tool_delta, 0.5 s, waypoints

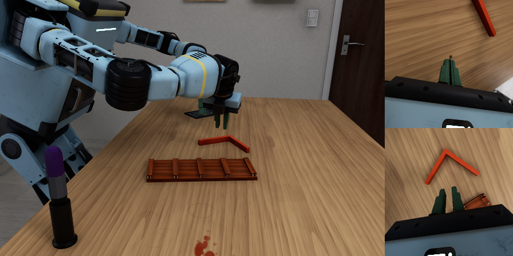R 100 329 1008, 6 92 38, 94 8 -33, 15. L 44 365 1275, -2 91 -41, -57 -35 -74, 2. Base. Camera 431, 0 32 95, 100 -1 0

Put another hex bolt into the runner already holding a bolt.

R542438495510517469500 L557590532489525580498 B500500500
